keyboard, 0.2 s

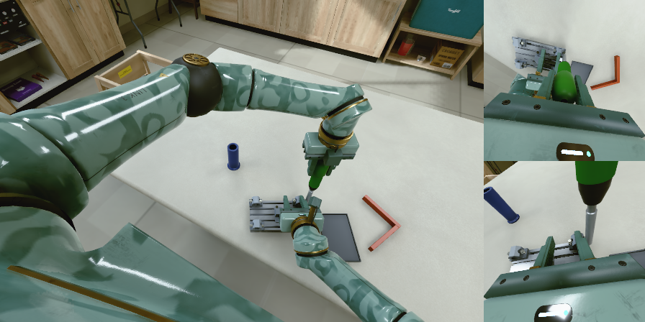R 161 657 358, 0 46 89, 100 -1 0, 39. L 203 508 363, 1 100 -1, 100 -1 0, 36. Base. Camera 718, 0 79 61, 100 0 0

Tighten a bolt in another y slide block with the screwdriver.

L> x10
